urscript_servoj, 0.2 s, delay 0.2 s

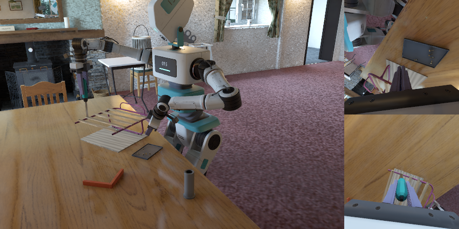R joints 111 39 -98 81 -75 98 -78, 523 -238 1029, 1 0 -100, -87 -50 -1, 28. L joints 68 66 -87 127 -84 49 5, 336 102 848, 0 -63 -78, 72 54 -44, 2. Torso joints 328. Base. Camera 1086 1335 1477, -56 -76 -35, -80 60 -2
servoj([1.9363, 0.6819, -1.7076, 1.4103, -1.3125, 1.7057, -1.3652]) # right
rq_move(199) # right
servoj([1.1806, 1.1562, -1.5197, 2.2212, -1.4725, 0.8511, 0.0941]) # left
rq_move(252) # left
set_torso([0.328])
set_base([0.000, 0.000, 0.0000])

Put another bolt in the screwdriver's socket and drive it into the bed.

servoj([1.9266, 0.6814, -1.7116, 1.4101, -1.3138, 1.6988, -1.3662]) # right
rq_move(255) # right
servoj([0.9704, 1.2116, -1.3948, 2.1100, -1.0311, 0.6918, -0.7526]) # left
rq_move(255) # left
set_base([0.000, 0.000, 0.0003])
